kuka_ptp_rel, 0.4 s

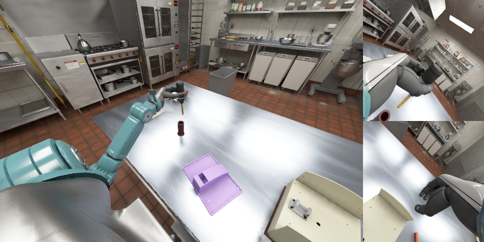R joints 59 16 -9 97 17 -107 11, 608 -261 245, 0 0 -100, 100 -1 0, 25, tips 15 27 124, 21 67 125, 4 67 125. L joints 8 28 22 120 28 -37 93, 561 417 293, 86 -50 -3, -50 -86 0, 29, tips 16 -24 124, 21 -68 125, 4 -69 125. Torso joints 264. Base. Head 41 40. Camera 150 56 567, 58 50 -65, 65 -76 0

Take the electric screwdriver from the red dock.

R: GRIP(25.7)
L: PTP_REL {A1 -2.52, A2 -0.32, A3 -1.16, A4 -1.71, A5 -0.89, A6 1.68, A7 -2.37}
L: GRIP(14.7)
